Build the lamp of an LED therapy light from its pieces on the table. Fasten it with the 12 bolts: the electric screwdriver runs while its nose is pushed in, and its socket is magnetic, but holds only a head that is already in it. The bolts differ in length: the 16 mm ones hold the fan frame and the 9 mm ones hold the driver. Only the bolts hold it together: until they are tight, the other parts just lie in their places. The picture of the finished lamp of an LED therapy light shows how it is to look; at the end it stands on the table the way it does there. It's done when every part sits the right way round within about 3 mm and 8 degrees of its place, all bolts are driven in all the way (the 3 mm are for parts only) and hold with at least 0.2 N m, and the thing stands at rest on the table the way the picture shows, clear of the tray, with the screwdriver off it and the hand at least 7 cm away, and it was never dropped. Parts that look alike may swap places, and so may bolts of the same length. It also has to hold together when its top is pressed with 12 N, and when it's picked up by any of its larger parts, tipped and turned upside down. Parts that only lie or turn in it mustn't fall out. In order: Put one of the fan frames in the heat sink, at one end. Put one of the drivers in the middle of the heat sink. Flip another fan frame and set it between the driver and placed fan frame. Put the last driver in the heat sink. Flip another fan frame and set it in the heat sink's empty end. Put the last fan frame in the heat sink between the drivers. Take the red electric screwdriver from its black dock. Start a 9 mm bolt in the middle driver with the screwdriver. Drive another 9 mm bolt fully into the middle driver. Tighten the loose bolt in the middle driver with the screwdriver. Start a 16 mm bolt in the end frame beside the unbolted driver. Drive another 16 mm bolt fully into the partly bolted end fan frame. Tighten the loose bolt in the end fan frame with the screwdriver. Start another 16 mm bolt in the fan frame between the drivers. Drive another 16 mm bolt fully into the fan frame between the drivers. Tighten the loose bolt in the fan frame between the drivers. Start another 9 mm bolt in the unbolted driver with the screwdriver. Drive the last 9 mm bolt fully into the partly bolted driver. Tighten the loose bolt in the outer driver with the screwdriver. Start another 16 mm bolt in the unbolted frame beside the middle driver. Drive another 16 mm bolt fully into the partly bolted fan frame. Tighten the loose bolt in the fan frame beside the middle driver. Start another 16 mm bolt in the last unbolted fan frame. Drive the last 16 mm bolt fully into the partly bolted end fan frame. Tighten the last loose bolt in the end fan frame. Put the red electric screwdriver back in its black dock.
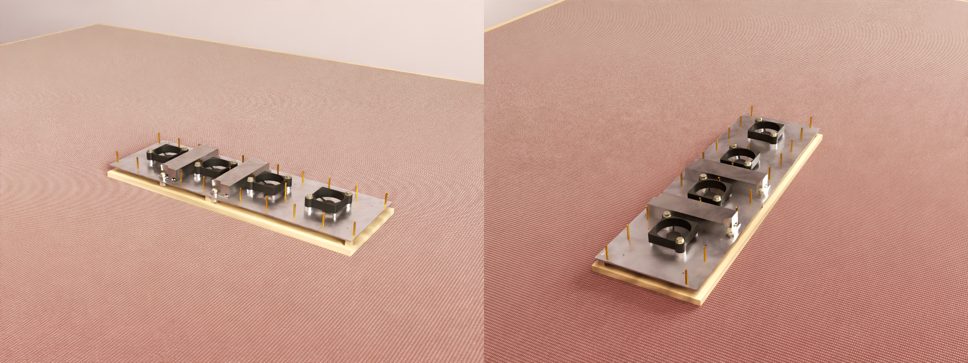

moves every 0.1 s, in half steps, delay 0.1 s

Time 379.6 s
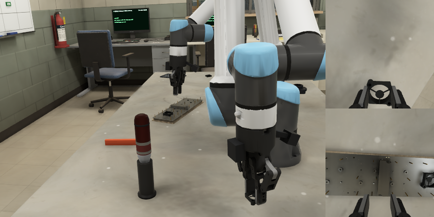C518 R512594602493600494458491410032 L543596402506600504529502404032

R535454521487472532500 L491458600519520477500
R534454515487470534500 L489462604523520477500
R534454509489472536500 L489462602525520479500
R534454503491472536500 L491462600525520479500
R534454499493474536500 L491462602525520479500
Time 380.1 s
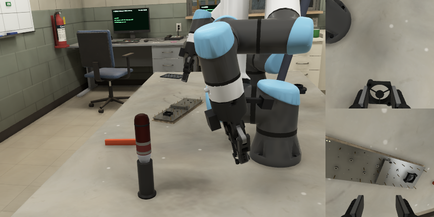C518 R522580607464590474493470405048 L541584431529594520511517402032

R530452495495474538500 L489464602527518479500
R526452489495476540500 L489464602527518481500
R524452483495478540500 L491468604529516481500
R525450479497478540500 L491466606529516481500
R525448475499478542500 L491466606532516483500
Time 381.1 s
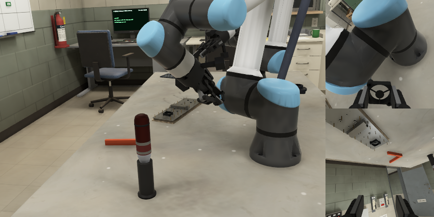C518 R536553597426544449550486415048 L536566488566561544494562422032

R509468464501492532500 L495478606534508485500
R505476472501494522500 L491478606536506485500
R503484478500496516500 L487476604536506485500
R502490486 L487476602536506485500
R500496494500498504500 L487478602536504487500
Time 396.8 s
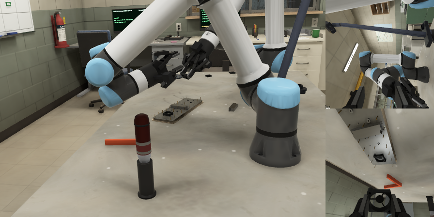C518 R520574586443573462567514428032 L510550539579474555521597515046

R480556509529490469500 L491510458
R478554509529488469500 L493508470
R478552509529488469500 L498504484
R480556509527488469500 L498502494
R480556509525488469500
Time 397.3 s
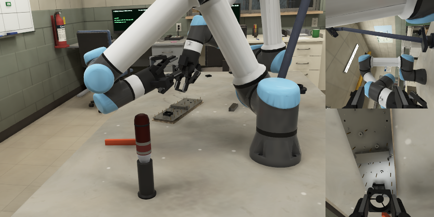C518 R513591588473595482580511441032 L508552530580474555521597515046

R482552507523488469500
R482548507521488471500
R484542504517490477500
R488532502512492484500
R492518500508496488500
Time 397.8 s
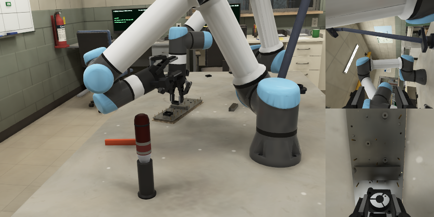C518 R509602589496600497586502450032 L508552530580474554521597515046

R494508500504498494500
R498504500
R500502500500500500500
R500500500
hold
hold
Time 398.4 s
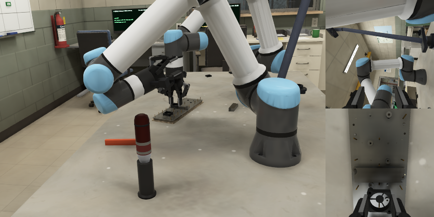C518 R508604590500600500587500451032 L508552530580474554521597515046

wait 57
R500502500
R500504502
R500508504
R500512502500498500500
R500516500
R500514500500498500500
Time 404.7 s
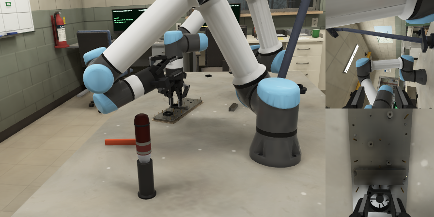C518 R508606590501600500587499451032 L508552530580474554521597515046

R500512500500498500500
hold
R500504500
hold
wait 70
R500500500500500500509
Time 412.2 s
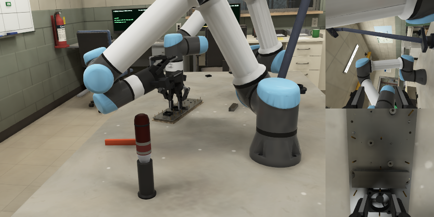C518 R508608590501600500588499453032 L508552530580474554521597515046

hold
hold
hold
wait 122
R500498500
R500494502
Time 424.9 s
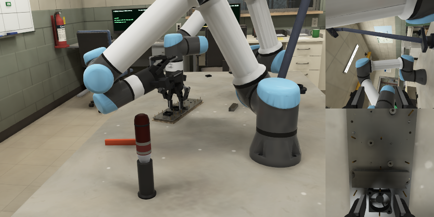C518 R508608590501600500588499453041 L508552530580474554521597515046

R500482502
R502466502
R504454500
R508452500
R524458501
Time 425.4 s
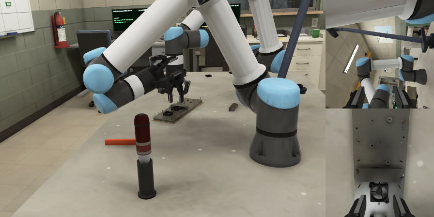C518 R509599590500600500588500453041 L508552530580474554521597515046

R544468503500498500500
R566478504500498500497
R586486503500498498507
R598490503
R602492507502498500500
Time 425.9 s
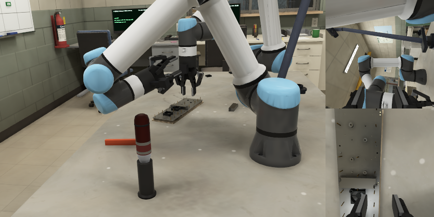C518 R526593591500600499589499454038 L508552530580474554521597515046

R602498507502496500500
R600508507
R598516505500498498500
R598520505
R590520505500498498500
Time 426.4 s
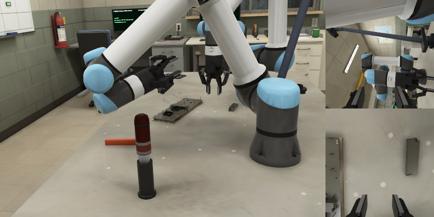C518 R553595593500600500590500456038 L508552530580474554521597515046

R578520506
R560518504
R542514503
R528508499500498498500
R514504498
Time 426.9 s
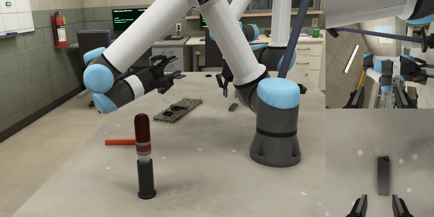C518 R571600594500600500590500457038 L508552530580474554521597515046

R506502500
hold
hold
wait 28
R500502500
R500508498
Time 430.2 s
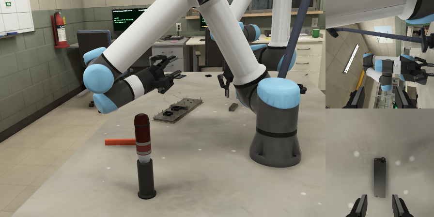C518 R571600594501600500590499457038 L508552530580474554521597515046

R500516498
R500526498
R500532498
R500536500500502500500
R498534500
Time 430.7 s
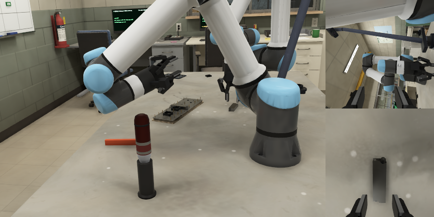C518 R571605594501600500590499457038 L508552530580474554521597515046

R498528500
R500518500
R500510500
R500504500
R500502500
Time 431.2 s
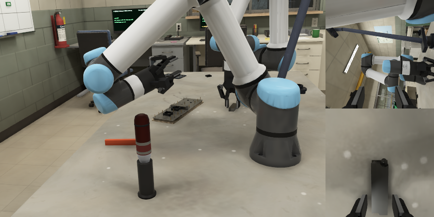C518 R571612594501600500590499456038 L508552530580474554521597515046

R500500500500500500479
hold
hold
hold
hold
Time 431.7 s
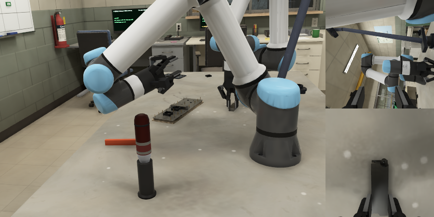C518 R571612594501600500590499456023 L508552530580474554521597515046

R500500500500500500493
R500500500500500500504
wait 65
R500496500
R500488500
R500472500
R498456500
R496452502500496500500
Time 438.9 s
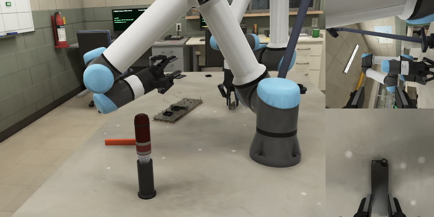C518 R571607594501600500590499456023 L508552530580474554521597515046

R492456504502490500500
R476466509502478500500
R460478515500464500500
R445488520500450500500
R433490524502438500500
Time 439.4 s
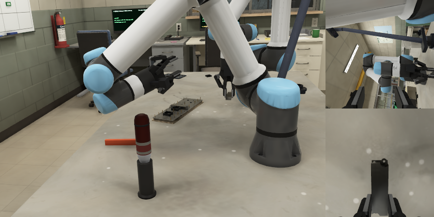C518 R565598597501600500597499477023 L508552530580474554521597515046

R431496530502432500500
R431502534500430500500
R427504532500428502500
R425504528500428502500
R427508526502430502500
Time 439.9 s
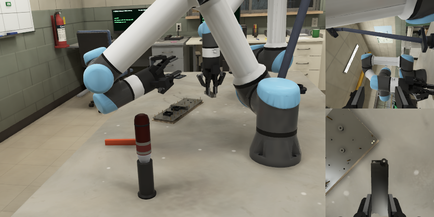C518 R545598605501600500591499541023 L508552530580474554521597515046

R431514526502434502500
R437516524500442502500
R446516518500452502500
R460514511500464502500
R474510507500474502500
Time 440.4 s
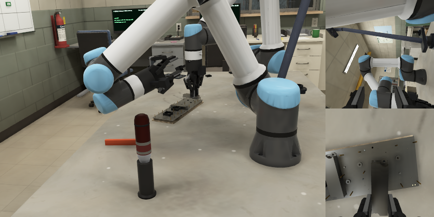C518 R528602611500600501558499582023 L508552530580474554521597515046

R486506504500484500500
R494504502
R498502502
R500500500500500502500
R500500500
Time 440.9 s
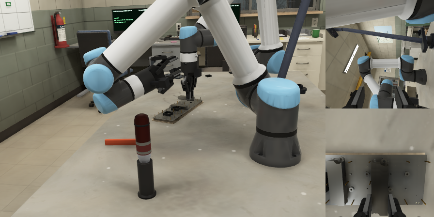C518 R525603611500600501549499587023 L508552530580474554521597515046

hold
hold
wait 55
R498502500
R498508500
R498512500
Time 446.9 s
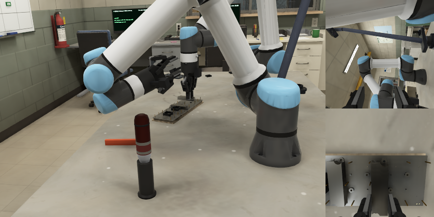C518 R525604611500600501549500587023 L508552530580474554521597515046

R500516500500500498500
R500516500
R500514500
R500510500
R500508500
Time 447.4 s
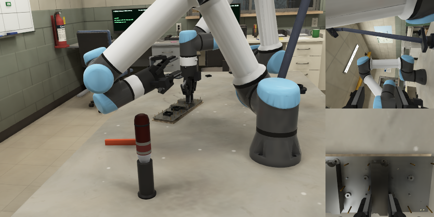C518 R525608611500600501549499587023 L508552530580474554521597515046

hold
R500502500
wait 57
R500502500500500500514
R500502500500500500509
hold
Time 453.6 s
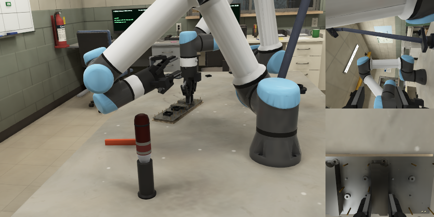C518 R525608611500600501549499587036 L508552530580474554521597515046

hold
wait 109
R500498500
R500494500 L500498504
R500484500 L502494514502500504500
R500468500 L505490532506504508500
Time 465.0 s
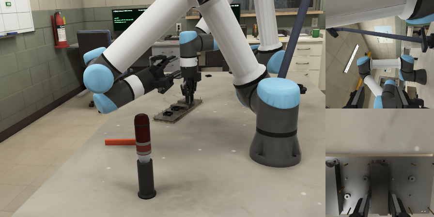C518 R525608611500600501549499587032 L508552530580474554521597515046

R500454500 L507484550510506512505
R502456506502504500500 L510482568516508514500
R505460520502514500500 L514482582518510515500
R511474546500526498500 L517486590520512515500
R518484569500540498500 L517490594522512515497
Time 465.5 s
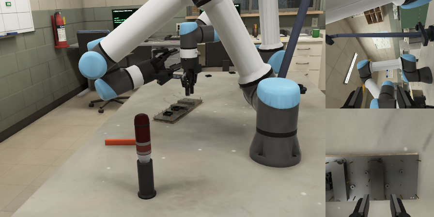C518 R525597614500600501556499583032 L511547548587478545510596526051

R523490587500552500500 L515496594524510511500
R525490597500560500500 L513500594524510509500
R527490603500562500500 L511502590524512507500
R527490605502564500515 L511502590524512507500
R527492603502564500500 L513506586526510505500
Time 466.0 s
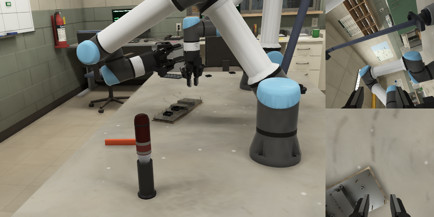C518 R532594639500600500589500545033 L514547573594480529505588546048

R529492603502566498500 L517510588526510501500
R529490601502564498500 L515512586526510499500
R531490601504564498500 L512516584524510497500
R537492599504564498500 L508518574522508495500
R541494597502564500500 L504518560518506495500
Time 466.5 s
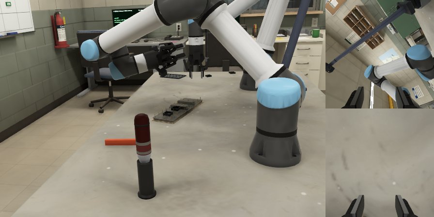C518 R540591667501600500599499485047 L518550596597477513509575565048

R543496597502566500500 L503514548514504496500
R541498595502564498500 L503510532510502496500
R541498595502564498500 L500506516
R541498593502564498500 L500502506
R547500595502564498500
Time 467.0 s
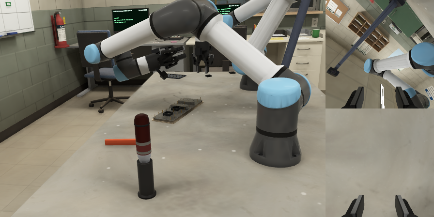C518 R551590693500600499572499431047 L519552605596474507513568572048

R553500594502564498500 L500500500
R553502596502564498500
R551506595502564498500
R551506593502564498500
R553506592502566498500
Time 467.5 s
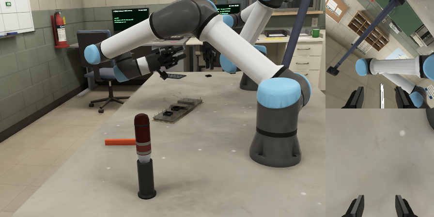C518 R564591718500600499520499402047 L519552605596474508513568572048

R555506592502564498500
R557508596502564498500
R555510596502564498500
R553514590502564498500
R557516588502564498500
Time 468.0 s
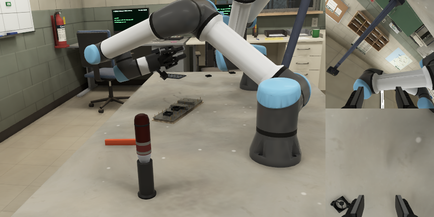C518 R577593740499600498466498406047 L519552605596474508513568572048

R563516588502564498500
R565516586502566498500
R565516584502564498500
R567516584502562498500
R564516582502560498500
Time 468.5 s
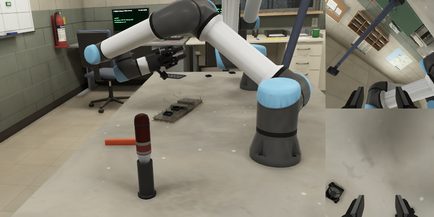C518 R593598763499600498419499442047 L519552605596474508513568572048

R556514572502554500500
R546510557502542500500
R533508541502530498500
R523508527502520498500
R512506516502512500500
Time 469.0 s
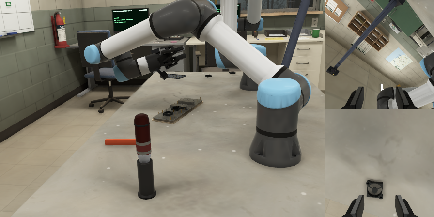C518 R607601781499600499401499485047 L519552605596474508513568572048

R504502508502506500500
hold
hold
hold
hold
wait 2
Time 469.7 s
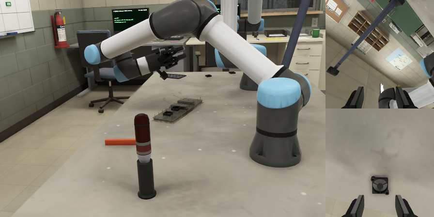C518 R608601783499600500401499489047 L519552605596474508513568572048

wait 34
R502504498
R500508498
R500518498
R500528498
R500536498500502500500
R500536498
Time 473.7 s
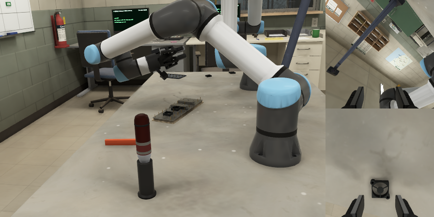C518 R608606782499600499401499489047 L519552605596474508513568572048

R500530498
R500522498
R500514500
hold
hold
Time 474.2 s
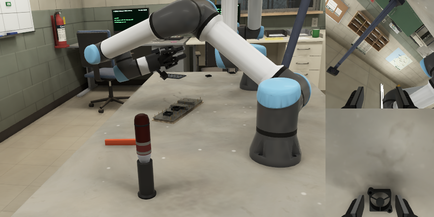C518 R608613782499600499401499490047 L519552605596474508513568572048

R500500500500500500483
hold
hold
hold
hold
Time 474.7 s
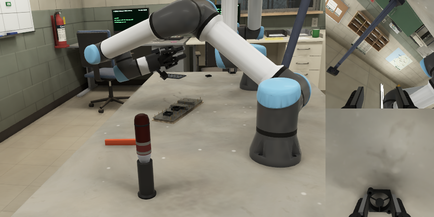C518 R608613782499600499401499490032 L519552605596474508513568572048

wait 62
R500498500
R500492500
R500480500
R500470498
R498460498
R496452500
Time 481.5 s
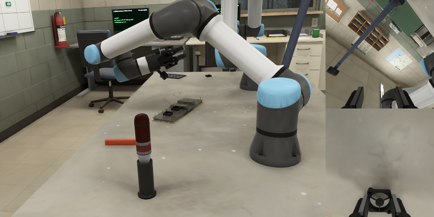C518 R608608782499600500401499490032 L519552605596474508513568572048

R488452498500502502500
R476458493498504504500
R456462487498504506500
R437460484498504508500
R421456476498506510500
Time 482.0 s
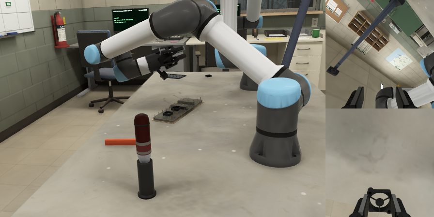C518 R599595779495600499400495493032 L519552605596474508513568572048

R411452469498508514500
R409450465498508514500
R413450463496508514500
R415452458496508516500
R419458458496508516500
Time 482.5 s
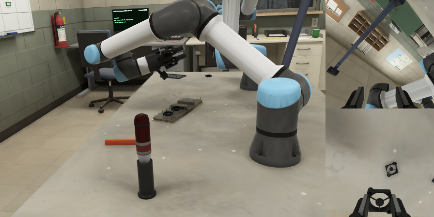C518 R575582769484599499401484500032 L519552605596474507513568572048

R421456456496508516500
R421454454496508516500
R425458456494508516500
R427462456494508516500
R433464458494508514500
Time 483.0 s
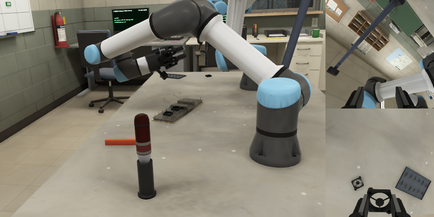C518 R555570757471596497405471509032 L519552605596474507513568572048

R437462456496508514500
R439462454496508516500
R438460450494506516500
R438464448494506514500
R440466448494508514500
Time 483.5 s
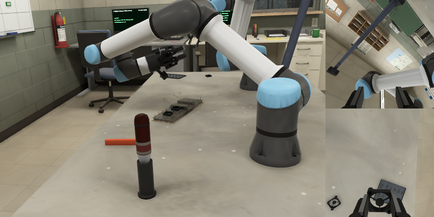C518 R539561745460592497409461516032 L519552605596474508513568572048

R446468448494508516500
R448470447494508516500
R452472445494506514500
R458472445494506514500
R462474441494508516500
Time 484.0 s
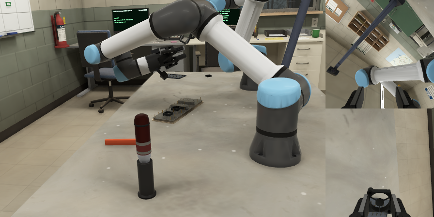C518 R526552730449586496416452524032 L519552605596474508513568572048

R464476439494508516500
R468478439494506514500
R470476439494506514500
R474480439492506514500
R478484437492506514500
